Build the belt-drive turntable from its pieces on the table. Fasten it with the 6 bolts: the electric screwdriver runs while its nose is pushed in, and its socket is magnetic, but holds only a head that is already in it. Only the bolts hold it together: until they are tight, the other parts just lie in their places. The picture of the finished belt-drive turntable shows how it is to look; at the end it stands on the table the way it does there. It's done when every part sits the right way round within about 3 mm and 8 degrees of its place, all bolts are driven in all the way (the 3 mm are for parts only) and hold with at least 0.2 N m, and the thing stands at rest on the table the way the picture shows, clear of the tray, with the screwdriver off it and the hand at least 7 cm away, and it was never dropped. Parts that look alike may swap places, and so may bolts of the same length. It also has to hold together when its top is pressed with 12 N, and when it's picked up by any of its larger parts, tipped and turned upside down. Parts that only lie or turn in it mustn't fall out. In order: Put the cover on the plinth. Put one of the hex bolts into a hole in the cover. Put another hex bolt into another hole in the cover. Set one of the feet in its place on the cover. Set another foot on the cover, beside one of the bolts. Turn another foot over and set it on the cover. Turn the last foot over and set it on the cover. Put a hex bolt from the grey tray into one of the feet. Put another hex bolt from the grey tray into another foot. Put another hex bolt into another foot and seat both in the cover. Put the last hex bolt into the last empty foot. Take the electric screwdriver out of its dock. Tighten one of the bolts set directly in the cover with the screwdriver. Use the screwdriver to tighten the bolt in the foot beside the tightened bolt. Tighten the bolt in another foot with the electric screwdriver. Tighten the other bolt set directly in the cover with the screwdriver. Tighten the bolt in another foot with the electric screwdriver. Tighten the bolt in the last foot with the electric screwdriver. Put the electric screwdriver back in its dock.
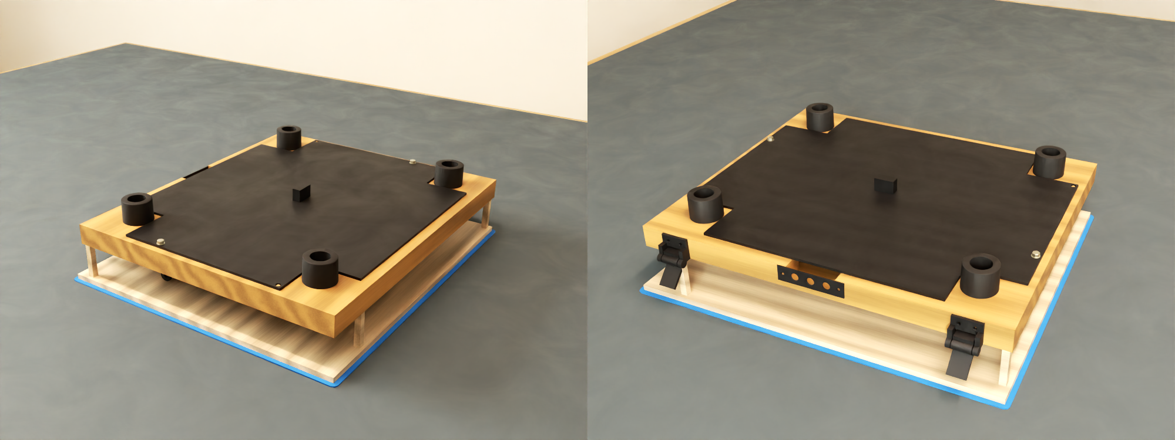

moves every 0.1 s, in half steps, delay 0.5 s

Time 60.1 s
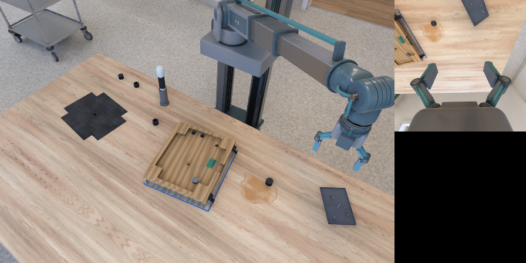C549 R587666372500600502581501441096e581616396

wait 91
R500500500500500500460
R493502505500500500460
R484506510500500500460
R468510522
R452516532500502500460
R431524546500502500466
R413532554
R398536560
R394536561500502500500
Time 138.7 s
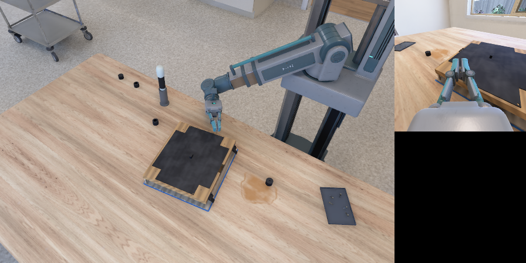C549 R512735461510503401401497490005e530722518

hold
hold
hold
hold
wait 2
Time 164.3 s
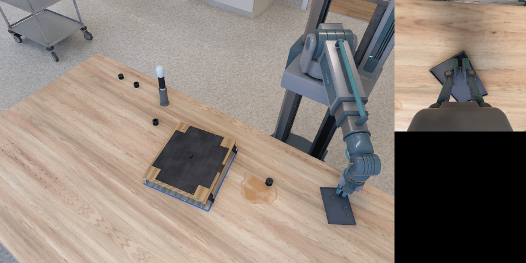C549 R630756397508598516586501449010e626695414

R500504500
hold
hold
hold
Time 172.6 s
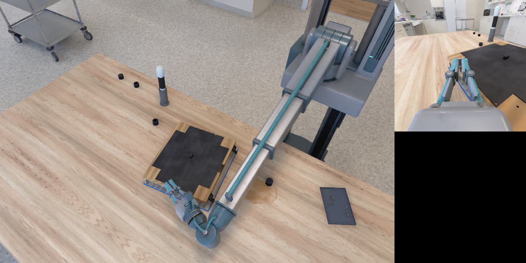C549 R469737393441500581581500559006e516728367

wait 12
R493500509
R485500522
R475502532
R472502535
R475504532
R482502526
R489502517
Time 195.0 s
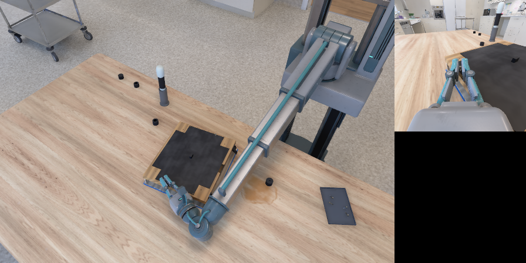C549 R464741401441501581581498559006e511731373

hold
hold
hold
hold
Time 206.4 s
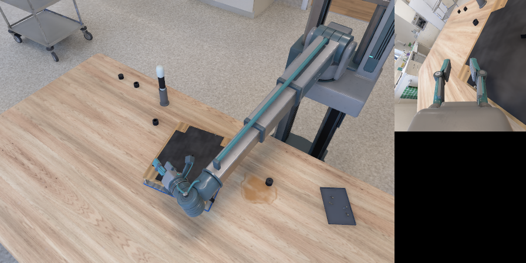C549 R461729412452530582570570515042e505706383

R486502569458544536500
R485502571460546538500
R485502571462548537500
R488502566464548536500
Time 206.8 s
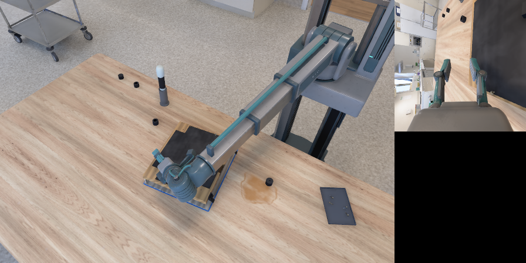C549 R458729420460543581550584480042e499699392

R489502559464550536500
R489500553465550534500
R488500551465552534500
R488500551467554533500
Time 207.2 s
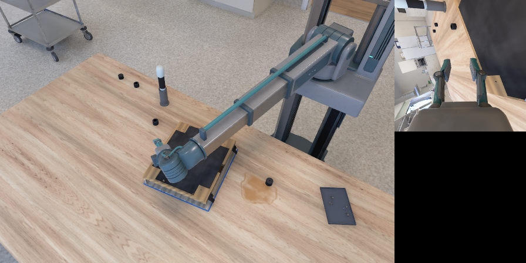C549 R455729431469555577522583449042e493693404

R488500551469554532500
R489500553471556532500
R488502555473556531500
R489502559474558528500
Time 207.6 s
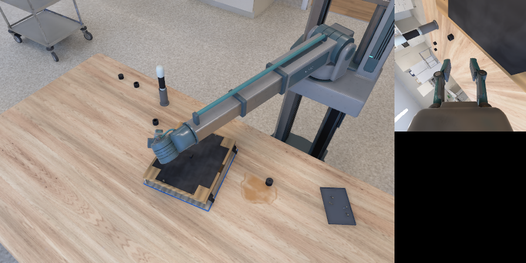C549 R453729442478566572487571431042e487689416

R489504559474560528500
R489506557476560528500
R485508554475562526500
R485510552477562525500
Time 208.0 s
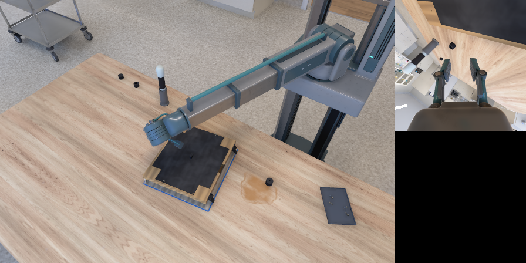C549 R451729451487576564451551429042e482684428

R486512550478562523500
R488512549480564522500
R489510546480564520500
R488510545481566519500
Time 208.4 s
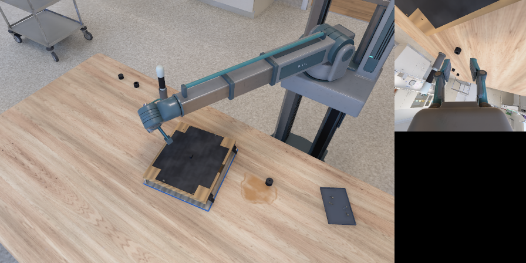C549 R449729462494583555421530446042e476681441

R490512542483566517500
R490516538482566515500
R491518535484566514500
R491518535485568512500
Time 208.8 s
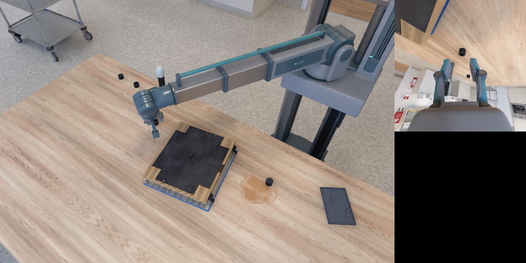C549 R447731471501589545403512477042e471680454

R493518532485568512500
R492520531486568509500
R493522528486566507500
R492522526489560504500
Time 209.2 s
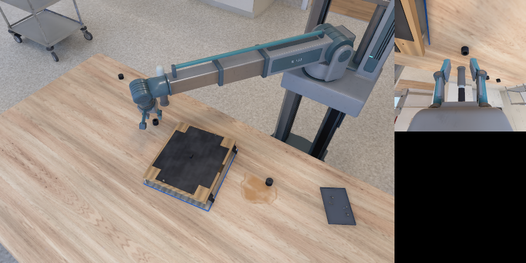C549 R445733478506594533401501516042e466679466

R494520519491552503500
R495516515494540502500
R497512510496528501500
R498508507496516499500
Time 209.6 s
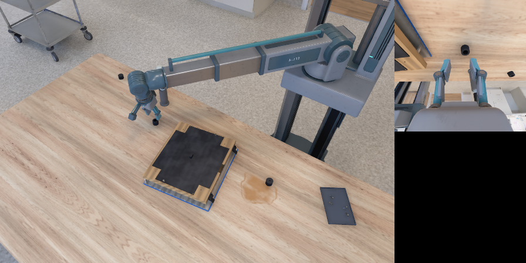C549 R444736484511597521416497554042e463680477

R499504504498508501500
hold
hold
hold
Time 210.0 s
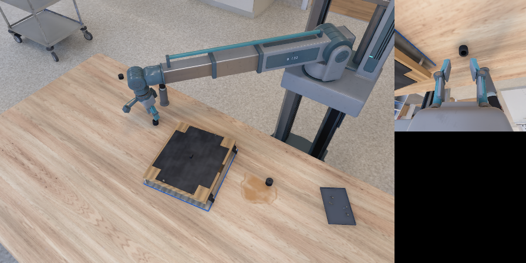C549 R444740488514598511438499578042e460683485

hold
hold
hold
hold
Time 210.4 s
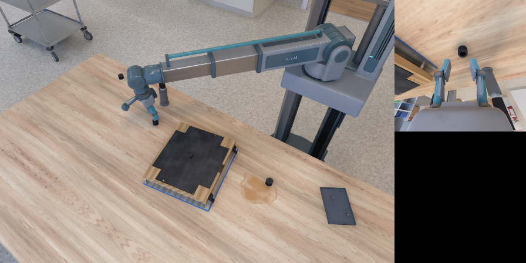C549 R443741489514599509444500583042e459684487

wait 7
R501508502497500503500
R503526508491500512500
R503544514486500520500
R503554514485500522500
R501556510488500519500
R499552504491500512500
R499542503
hold
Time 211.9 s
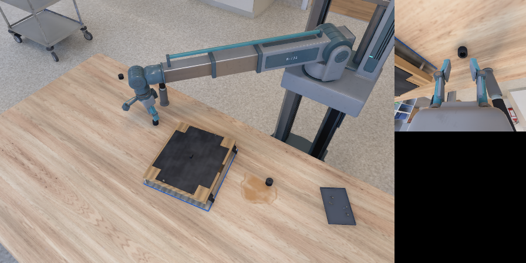C549 R444743489512599507444500583042e461685488

R500510500
hold
hold
hold
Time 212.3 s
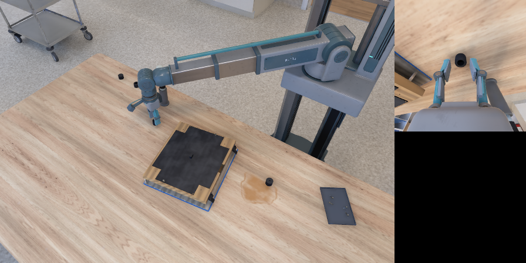C549 R444752491501600500444501583042e467692494

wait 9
R500500500500500500460
R500500500500500500460
R500500500500500500460
R500500500500500500462
hold
hold
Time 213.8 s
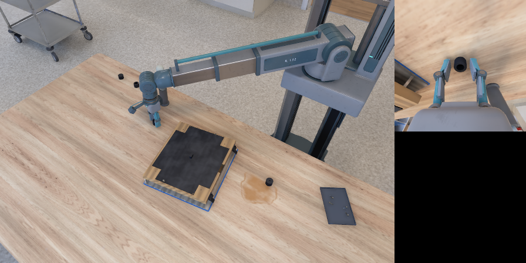C549 R444755491500600499444501583042e468695494

hold
hold
hold
hold
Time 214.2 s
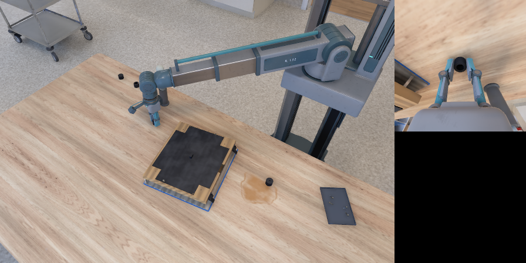C549 R444755491500600499444501583027e468695494

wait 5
R500494500
R502474499500498500500
R514456493500494500500
R541446473500492500500
R569446450500490500500
R588446437500490500500
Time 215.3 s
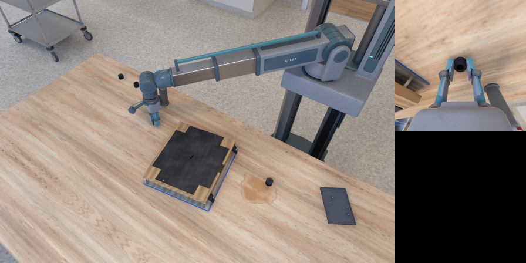C549 R444755491500600499444501583026e468695494

R597446433500490500500
R600450436500490500500
R597456440500488500500
R588470443499488498500
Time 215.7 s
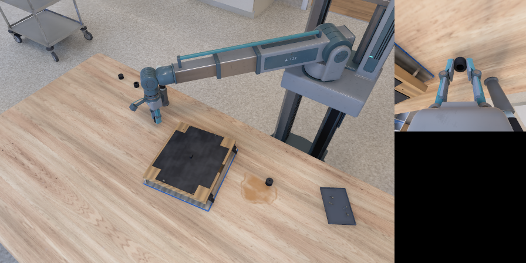C549 R448748489500600499441501581026e470690493

R572486453499490498500
R550504467499492498500
R531516480500492500500
hold
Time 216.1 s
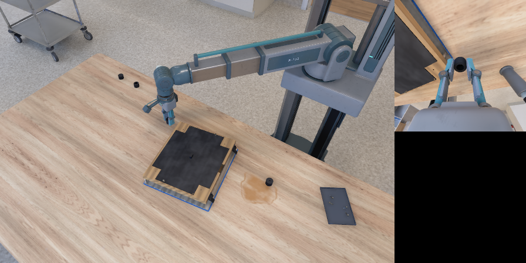C549 R464739477499600499436500577026e486682484

R505508496
hold
hold
hold
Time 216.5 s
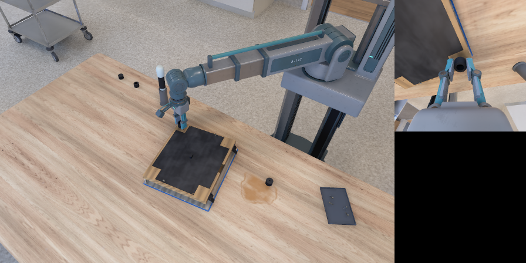C549 R476737470500600499432500573026e499679477

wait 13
R502506499
R502510499
R502512499
R502510499
R502508499
hold
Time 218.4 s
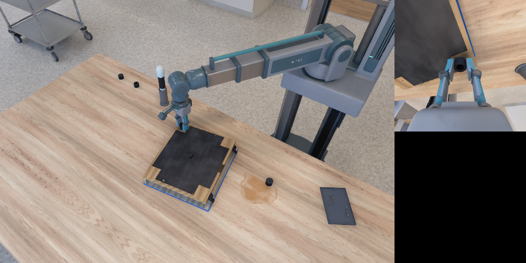C549 R477738469500600499430500572026e501680476

R500504500
R500504500
hold
R500500500
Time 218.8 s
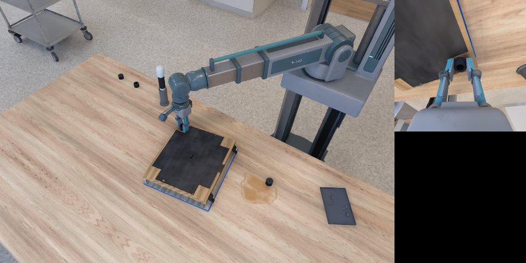C549 R477740469500600499430500572026e501682476

hold
hold
hold
hold
hold
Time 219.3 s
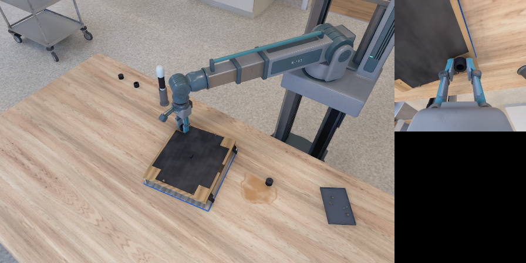C549 R478741469500600499430500572026e501682476

hold
hold
R500500500500500500515
R502500499500500500505
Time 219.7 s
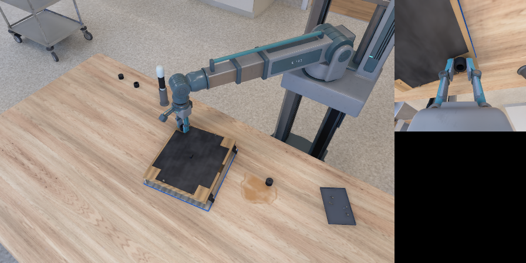C549 R478741469500600499430500572026e501682476

hold
hold
R500500500
hold
hold
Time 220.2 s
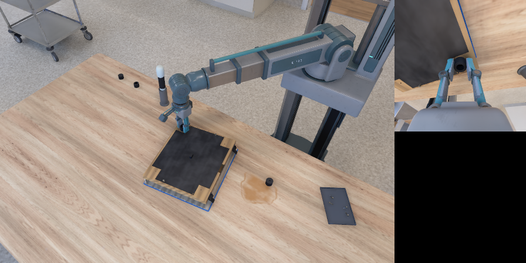C549 R478741469500600499430500572026e501682476

hold
hold
hold
hold
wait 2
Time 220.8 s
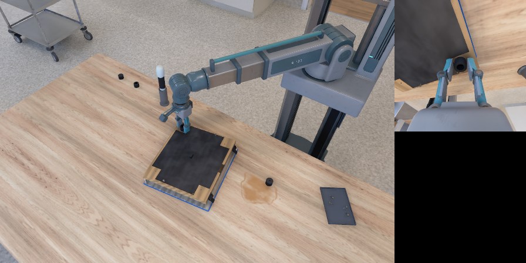C549 R478741469500600499430500572031e501682476

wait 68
R500498500500500500511
R499480498
R499458496
R501440496
R501434496
R501440497
R501454502
R501472502
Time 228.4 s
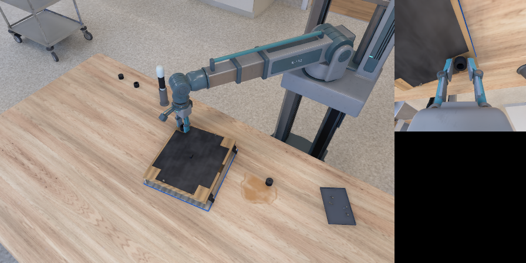C549 R478739469500600499430500572036e501681476

hold
hold
hold
hold
